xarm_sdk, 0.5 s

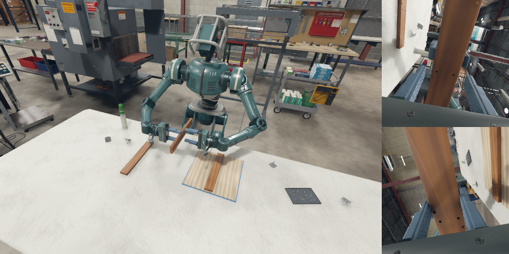R 498 -9 960, 0 100 0, 0 0 -100, 46. L 472 29 960, 0 -100 0, 0 0 100, 64. Base. Camera 1265 316 1595, -78 -26 -56, -34 94 4
right.set_servo_cartesian([498.3, -8.6, 960.0, -90.1, 0.0, 0.0])
right.set_gripper_position(358)
left.set_servo_cartesian([472.3, 28.8, 959.7, 89.9, 0.1, 0.1])
left.set_gripper_position(492)
base.move(0.0, 0.0, 0.0)

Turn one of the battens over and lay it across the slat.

right.set_servo_cartesian([498.2, -8.5, 960.1, -90.0, 0.0, 0.1])
right.set_gripper_position(281)
left.set_servo_cartesian([471.4, 7.4, 959.4, 90.0, 0.1, 0.2])
base.move(0.1, 0.0, 0.0)
